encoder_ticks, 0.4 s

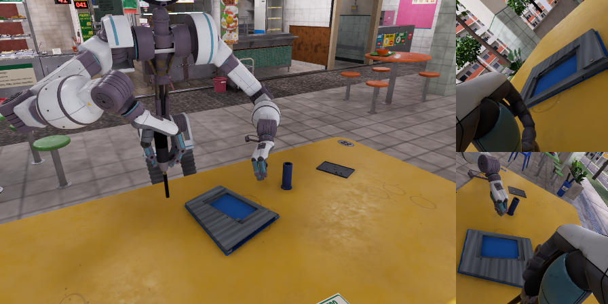R joints 75 49 -52 99 94 -79 -38, 678 -186 1050, -4 -3 -100, 17 98 -4, 24, tips 20 31 153, 34 74 154, 9 77 154. L joints 5 47 -14 119 45 -31 -20, 546 243 795, 39 -7 -92, -66 67 -34, 0, tips 24 -50 132, 28 -66 134, 9 -55 81. Torso joints 519. Base. Camera 1529 -367 1458, -83 38 -42, 43 90 -3
2904,2600,1461,3174,3116,1150,1618,24,20,31,153,34,74,154,9,77,154,2102,2584,1885,3405,2555,1695,1818,0,24,-50,132,28,-66,134,9,-55,81,519,0,0,2048

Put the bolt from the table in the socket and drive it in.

2905,2600,1461,3174,3116,1150,1618,9,23,60,144,31,57,147,7,59,145,2174,2757,1706,3389,2745,1909,1603,0,24,-51,131,28,-65,134,9,-55,81,519,0,0,2048
